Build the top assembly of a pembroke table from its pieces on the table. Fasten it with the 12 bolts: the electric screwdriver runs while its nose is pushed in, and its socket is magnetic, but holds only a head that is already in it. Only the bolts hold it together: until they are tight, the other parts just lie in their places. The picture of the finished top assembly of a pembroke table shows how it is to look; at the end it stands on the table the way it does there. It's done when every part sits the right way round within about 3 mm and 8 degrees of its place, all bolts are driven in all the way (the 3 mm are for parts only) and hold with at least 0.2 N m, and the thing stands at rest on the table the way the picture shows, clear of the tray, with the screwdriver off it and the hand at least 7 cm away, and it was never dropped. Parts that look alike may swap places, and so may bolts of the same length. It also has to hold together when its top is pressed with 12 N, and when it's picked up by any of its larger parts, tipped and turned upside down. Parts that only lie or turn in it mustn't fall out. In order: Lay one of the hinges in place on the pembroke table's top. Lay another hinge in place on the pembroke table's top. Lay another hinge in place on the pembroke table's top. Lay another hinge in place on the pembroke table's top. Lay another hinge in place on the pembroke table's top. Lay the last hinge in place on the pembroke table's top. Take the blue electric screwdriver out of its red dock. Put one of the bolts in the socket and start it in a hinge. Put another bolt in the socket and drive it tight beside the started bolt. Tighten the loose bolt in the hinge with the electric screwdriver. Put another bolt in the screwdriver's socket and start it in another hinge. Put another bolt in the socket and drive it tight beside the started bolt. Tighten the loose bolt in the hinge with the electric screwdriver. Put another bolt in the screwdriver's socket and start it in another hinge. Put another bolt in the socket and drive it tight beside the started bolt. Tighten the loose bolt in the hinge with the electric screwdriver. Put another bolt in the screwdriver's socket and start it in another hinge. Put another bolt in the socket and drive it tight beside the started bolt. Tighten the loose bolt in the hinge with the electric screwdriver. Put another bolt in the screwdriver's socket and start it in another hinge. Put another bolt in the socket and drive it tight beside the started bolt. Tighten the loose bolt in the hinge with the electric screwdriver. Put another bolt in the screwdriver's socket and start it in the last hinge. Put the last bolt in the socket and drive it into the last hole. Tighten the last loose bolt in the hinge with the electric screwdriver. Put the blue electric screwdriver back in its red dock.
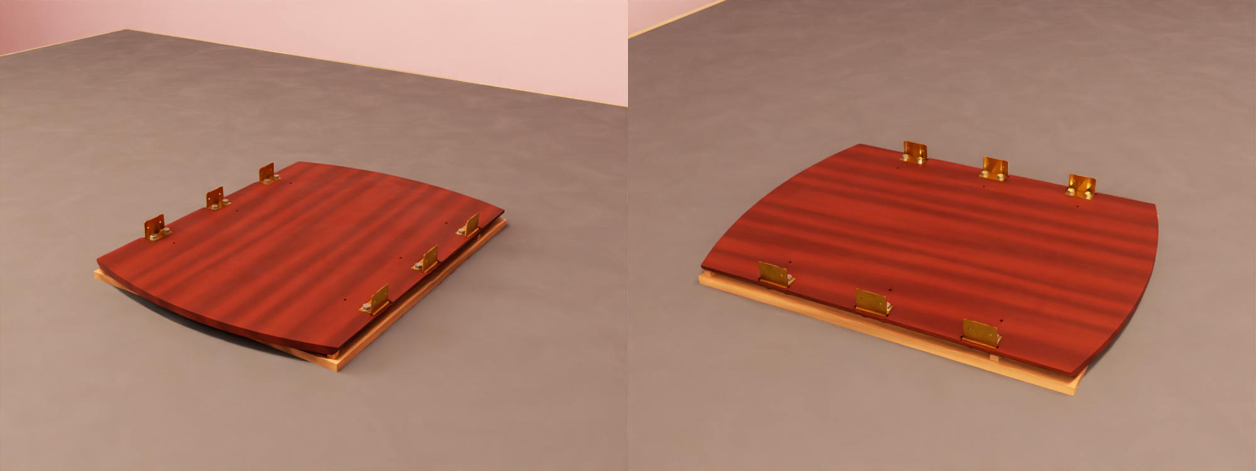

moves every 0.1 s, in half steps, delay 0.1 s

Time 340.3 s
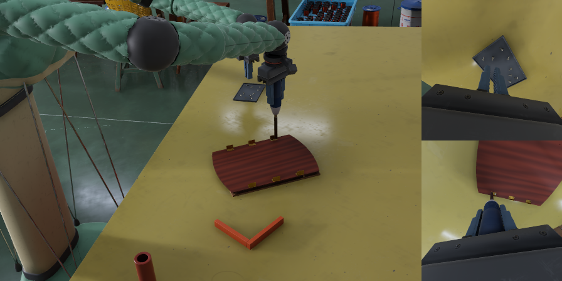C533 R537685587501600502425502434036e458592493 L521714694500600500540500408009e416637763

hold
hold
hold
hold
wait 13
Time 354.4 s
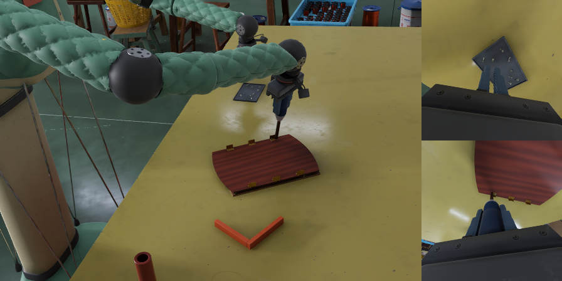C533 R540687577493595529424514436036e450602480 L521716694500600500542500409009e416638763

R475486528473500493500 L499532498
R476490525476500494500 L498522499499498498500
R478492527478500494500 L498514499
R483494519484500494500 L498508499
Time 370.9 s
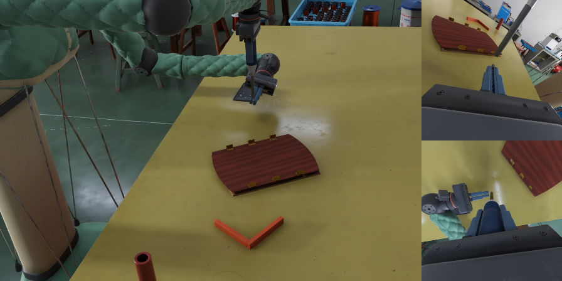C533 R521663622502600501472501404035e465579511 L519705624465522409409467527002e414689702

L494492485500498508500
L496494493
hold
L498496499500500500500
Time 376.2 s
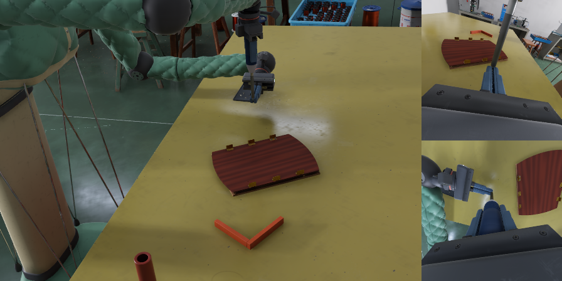C533 R521663623501600501537500407035e465579512 L520701621473521406404498527002e410691699

R495496497499526498500
hold
R498496499 L498494499
hold
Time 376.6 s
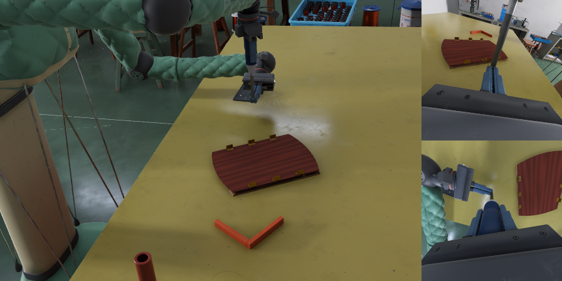C533 R521663623502600501530500405035e465579512 L520701621473521406404498527002e410691699

hold
R498496499502502499500
R498498499502508499500
R498498499502522499500
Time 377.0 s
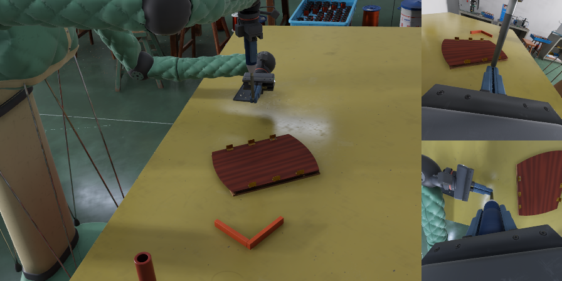C533 R521663623502600501529500404035e465579512 L520701621473521406404498527002e410691699

R496498499500534500500
R496496499500540500500
R496498499500540500500
R498498499502540499500
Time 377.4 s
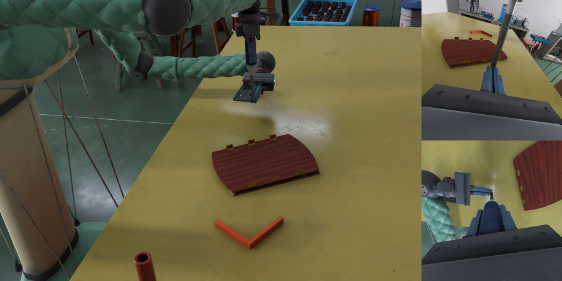C533 R521663623502600501508500400035e465579512 L520701621473521406404498527002e410691699

R498498499500540500500
R498496499500540500500
R496498499500540500500
R496498499502540499500
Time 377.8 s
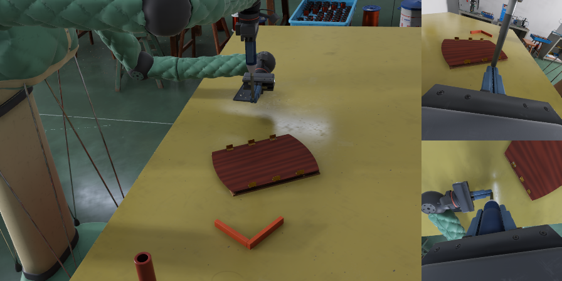C533 R521663622502600500479500402035e465580512 L520701621473521406404498527001e410691699

R496498499500538500500
R498496499500538500500
R498498499500540500500
R498498499502540499500
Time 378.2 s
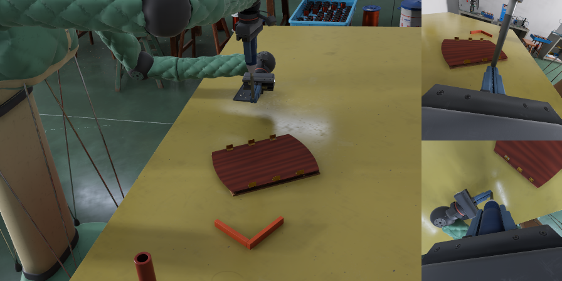C533 R521663622502600499451500413035e465580512 L520701621473521406404498527001e410691699

R498496499500540500500
R496496499500538500500
R496496499500538500500
R496496499502540499500
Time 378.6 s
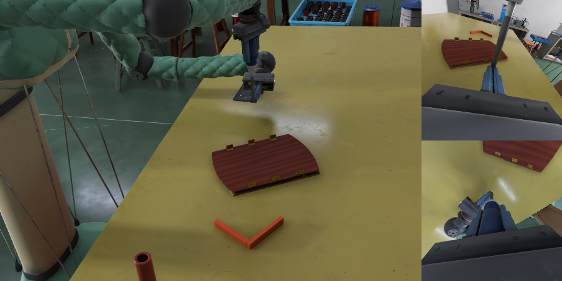C533 R521663622502600499428500431035e465581512 L520701621473521406404498527001e410691699

R498498499500524500500
R498498499500496500500
R498496499500480500500
hold
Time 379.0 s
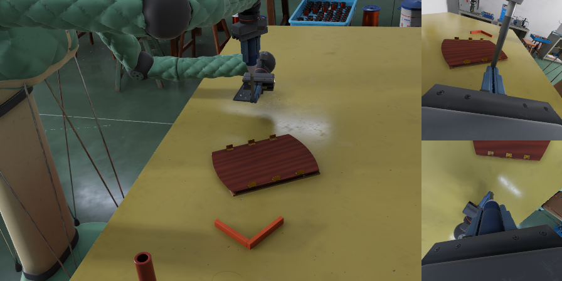C533 R521663622502600499418500442035e465581512 L520701621473521406404498527002e410691699

hold
R496498499500498500500
hold
hold
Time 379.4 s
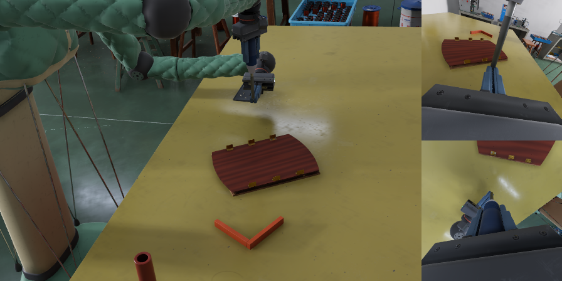C533 R521663622502600499422500437035e465581512 L520701621473521406404498527002e410691699

R498496499e498522509
Le513494488
L498500499
L496504499
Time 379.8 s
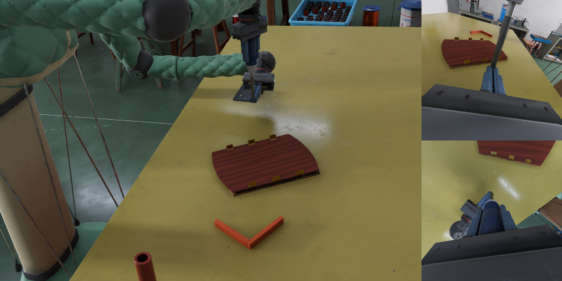C533 R521663622502600499422501437035e465582511 L520701621473521406404498527002e410690699

L498500501
hold
hold
hold
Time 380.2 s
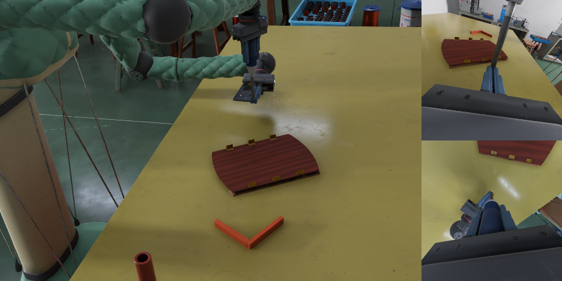C533 R521664622502600499422501437035e465583511 L520701622473521406404498527002e410691698

hold
hold
hold
hold
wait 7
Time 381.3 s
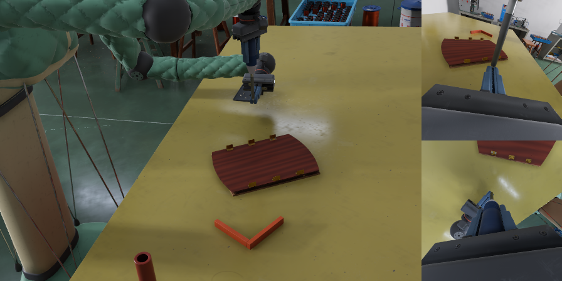C533 R521663622502600499422500437035e465583511 L520702621473521406404498527002e410691698

L498496499500500500514
L498496499500500500508
hold
hold
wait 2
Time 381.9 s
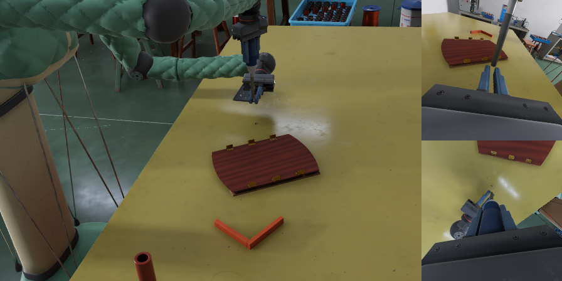C533 R521663622502600499422500437035e465583511 L520702621473521406404498527009e410691698

R496494495 L498498501502500499500
R498494486 L498498509
R503492472 L499498519507498502500
R510492454 L500498531519496507500
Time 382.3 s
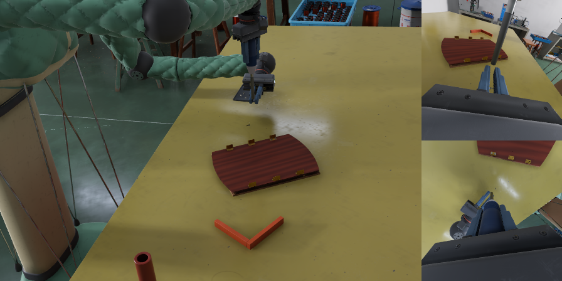C533 R521663621502600499422500437035e464583510 L520702622473522406404498527009e410691699

R517494435 L498496546532492512500
R525496418 L498496561545488514500
R530498407499498498500 L494498568555484518500
R532500404498498499500 L493500571559480519500
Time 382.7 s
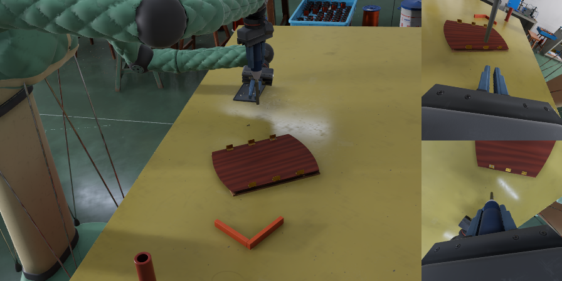C533 R525663608502600499422500437035e462582501 L520703632476540412403485519009e410686710

R532504400 L492504575563474518500
R533506404 L494506574563470516500e513456561
R533508404 L494508574563468511500
R532508406498498499500 L494510574562466508500
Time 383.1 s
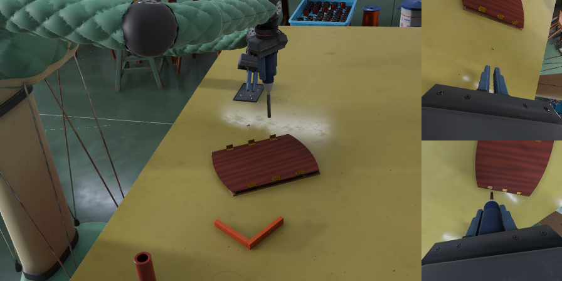C533 R533665587502600498423500436035e458582489 L519705648483573434405469490009e410677727

R532512406 L494514574559462504500
R533514408 L494518576558460500500
R535518403500498500500 L494520574556462499500
R533518404 L493518566549464497500
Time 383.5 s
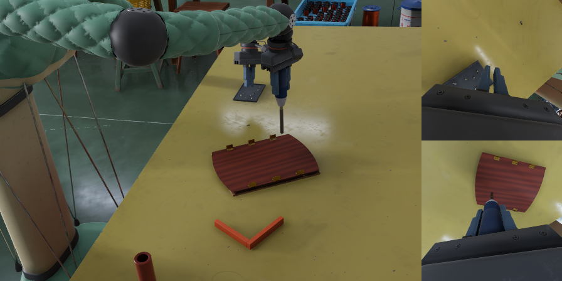C533 R540669567502600497424500435035e453583480 L519709664493595468415478453009e409669738

R529520411498500499500 L495514551538472496500
R524524423498500499500 L496510537528482494500
R518528439 L496504524517488495500
R513528457
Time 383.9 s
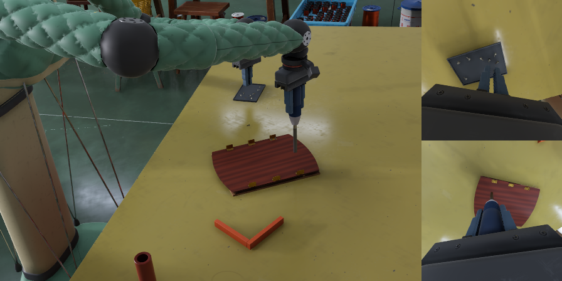C533 R547674549503600496424499435035e450586474 L519713676500600496427497432009e409666742

R507524473
R503518487e510514520
R499508496
R498498499
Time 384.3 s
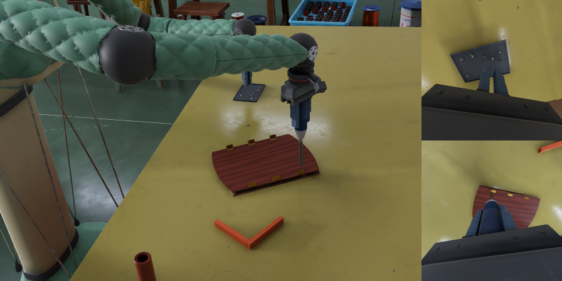C533 R550681542502600496424499435035e449589473 L518713678501600499428500430009e408665743

L498496499
hold
hold
hold
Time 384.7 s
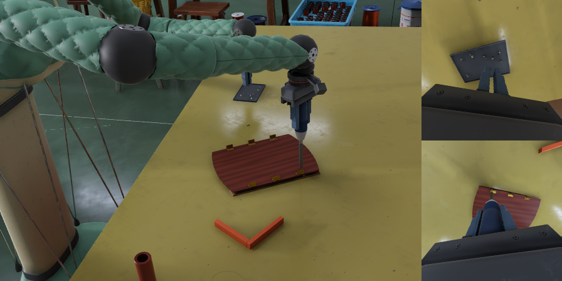C533 R550681542503600496424499435035e449589473 L518713678501600499428500430009e408666742

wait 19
R498496499
R498500499
R498504499
R498504499
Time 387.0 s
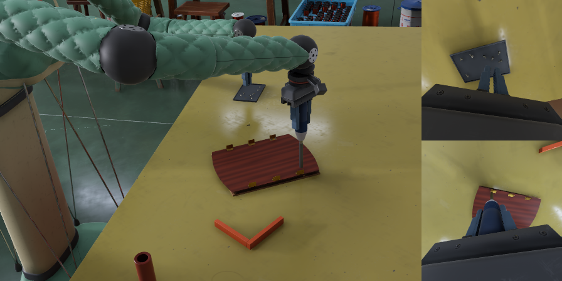C533 R550682542503600496424499435035e449589473 L518713678501600499428500430009e408666742

R499502496
hold
R497498497
R496498499
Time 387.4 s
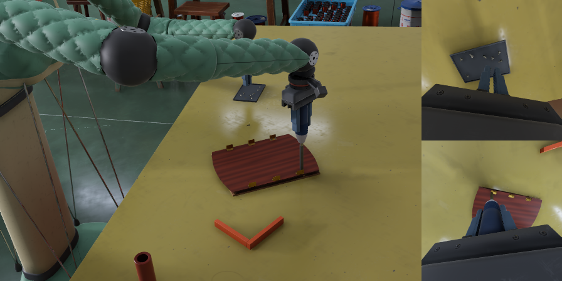C533 R550684542503600496424499435035e449590474 L519714678501600499428500430009e408666742

R496498499
R498498499
R498498499
R498498499
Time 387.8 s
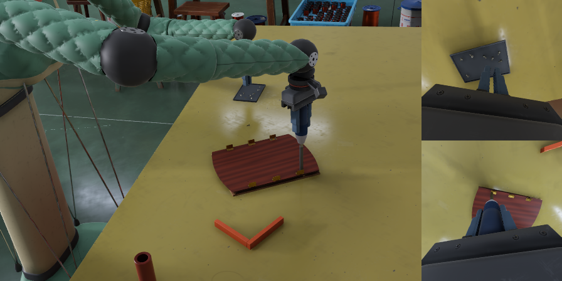C533 R550684542503600496424499435035e449590474 L518713678501600499428500430009e408666742

R496498499
R496498499
R498498499
hold
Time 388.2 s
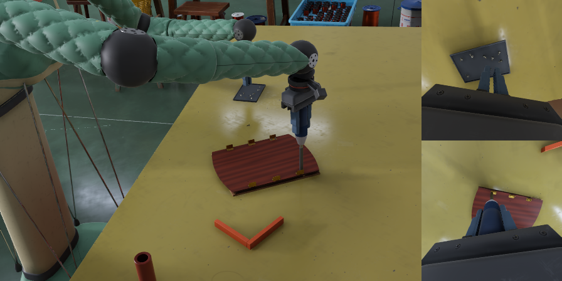C533 R550685542503600496424499435035e449591474 L519714678501600499428500430009e408666742

R498498499
R498498499
R496498499
R496498499
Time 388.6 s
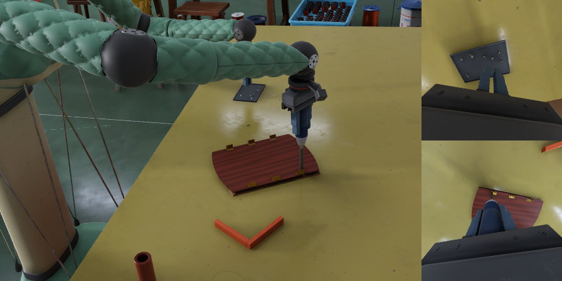C533 R550686542503600496424499435035e449591474 L519714678501600499428500430009e408666742

R498498499
R498494499
hold
hold
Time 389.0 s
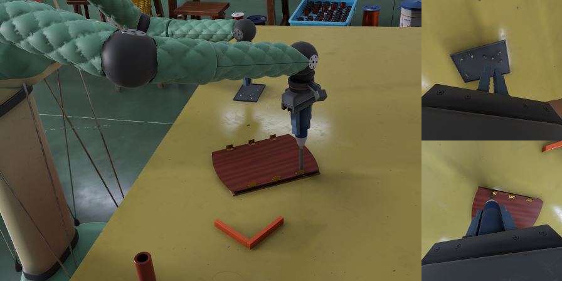C533 R550686542503600496424499435035e449591474 L519714678501600499428500430009e408666742

hold
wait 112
R498490499 L498490494500502500500
R496486501 L498484486500508500500
R496480501 L495474468500518500500
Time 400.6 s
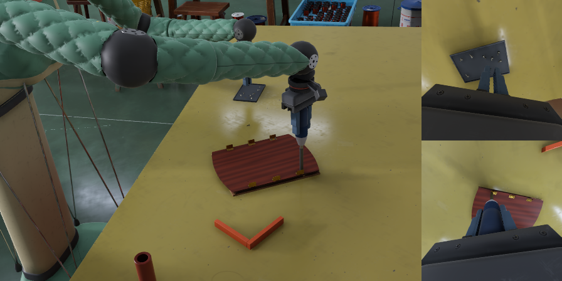C533 R550685542503600496424499435035e449591474 L519713677501600499427500431009e409666742

R497476503 L494466450500528500500
R496478501 L494464427500540500500
R496480501 L495466406500550500500
R498476499 L493472394500558500500e565500459
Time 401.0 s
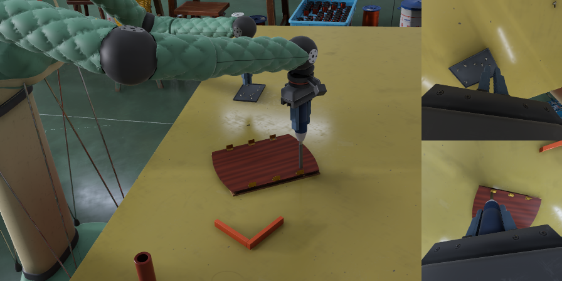C533 R550682542503600496424499435035e449589474 L518707664500600499413500451009e414665740

R498470499 L495480391500560500500
R498466499 L495488391500562500500
R498466499500498500500 L495498391500560500500
R498476501 L494504402498554501500
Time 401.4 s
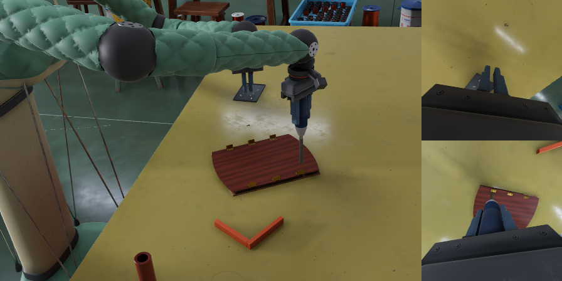C533 R550677542503600496424499435035e449587473 L517704641500600499400500494009e426665732

R496486501 L495508414498546501500e546504450
L496508439499534498500
R498494499 L497506459499522498500
L497502480498512501500
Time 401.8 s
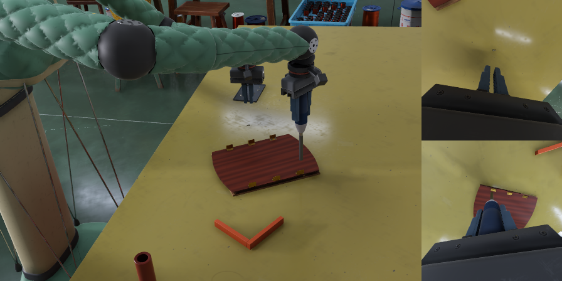C533 R550675542503600496425499434035e449585472 L516706625500600499403500524009e435666723

hold
hold
hold
hold
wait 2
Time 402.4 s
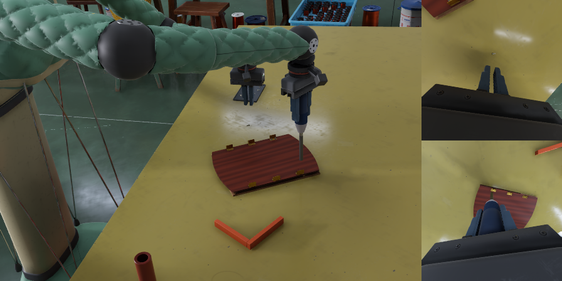C533 R550675542503600496425499434035e449585472 L516706624500600499404500528009e436666722

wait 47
L496494499
L496490499500504500500
L498486499500514500500
L497484497500530500500
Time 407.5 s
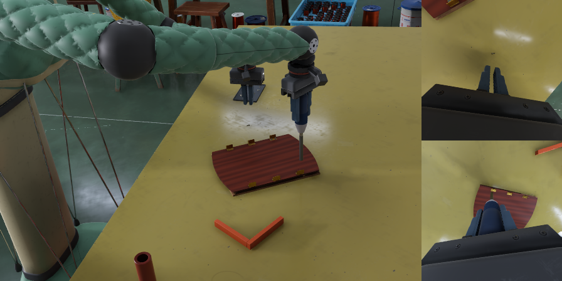C533 R550675542503600496425499434035e449585472 L516706624499600498405500530009e436666722

L495486497500548500500
L495490497500568500500
L495494497500584500500
L495500497500594500500
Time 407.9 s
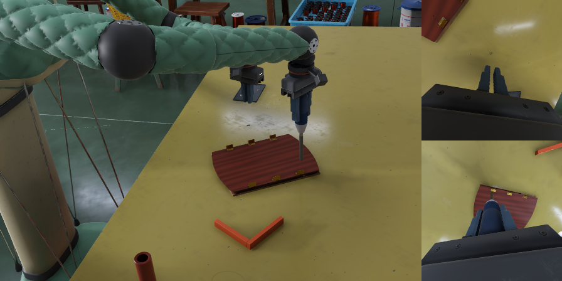C533 R550675542503600496425499434035e449585472 L515704623499600499424500565009e439661725

L493502498500598500500e535458513
L493504496500598500500
L495502497500598500500
L495504495500600500500
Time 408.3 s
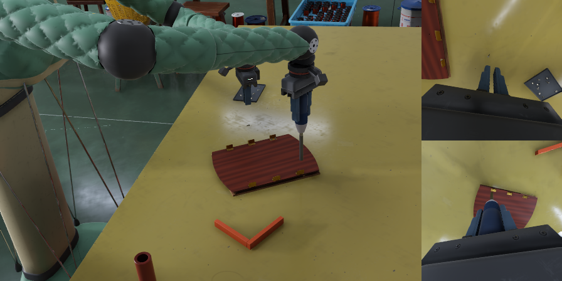C533 R550675542503600496425499434035e449585472 L514705623499600500487500599009e445652729

L495504497500598500500
L495504495500598500500
L495504495498598501500
L493504498500598500500
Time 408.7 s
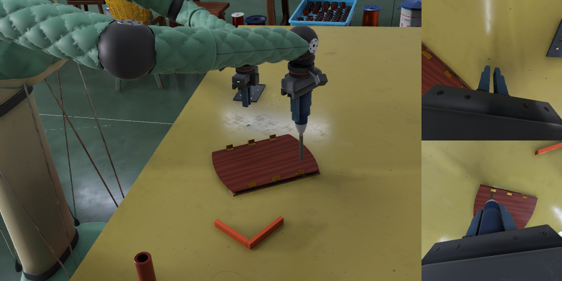C533 R550675542503600496425499434035e449585472 L513707623499600501556500583009e450645732

L495504497500598500500
L495506495500598500500
L495506497500598500500e526474495
L495504497500598500500
